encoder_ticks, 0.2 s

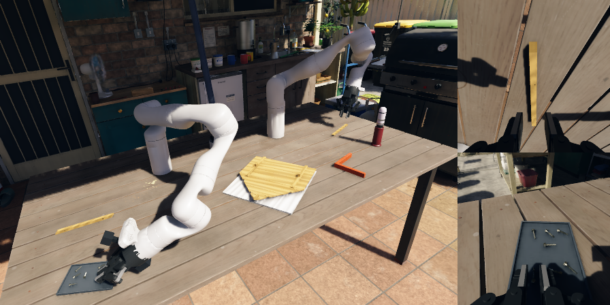R joints 21 83 62 70 -9 58 -99, 568 -631 31, -30 -78 -54, -93 36 0, 14. L joints -40 62 71 96 -54 94 17, 212 691 90, 13 -40 -91, 95 31 0, 26. Camera 1196 -535 641, -80 39 -46, 47 88 -7
2282,2997,2755,2846,1950,2713,917,14,1597,2748,2854,3144,1429,3120,2243,26

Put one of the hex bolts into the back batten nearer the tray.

2279,3001,2753,2839,1948,2718,915,14,1597,2748,2854,3144,1429,3120,2243,26
